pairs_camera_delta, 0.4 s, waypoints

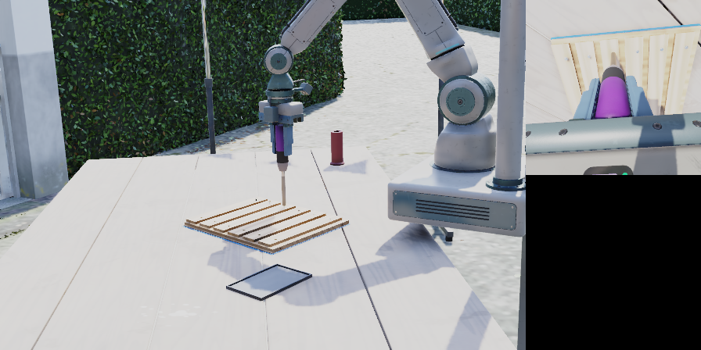R 48 -63 1856, 4 97 24, 70 15 -70, 31. Base. Camera 574, -4 -97 -25

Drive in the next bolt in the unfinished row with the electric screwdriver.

position x=+1 y=+3 z=-1 rotation rx=+0.7 ry=-0.3 rz=+0.1 grip=-29 | base forward=+0 left=+0 turn_left=+0.0
